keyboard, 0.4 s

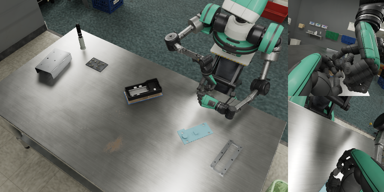R 354 1190 1006, -33 82 -47, 80 51 32, 17, tips 17 24 106, 17 70 108, 7 44 74, -10 40 66, -22 39 60. L 347 1201 1009, -28 39 88, 90 42 10, 1, tips 18 -35 106, 19 -59 108, 6 -44 67, -10 -41 59, -21 -40 54. Base. Camera 1349, 0 77 63, 100 1 0

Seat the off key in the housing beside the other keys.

L> x1
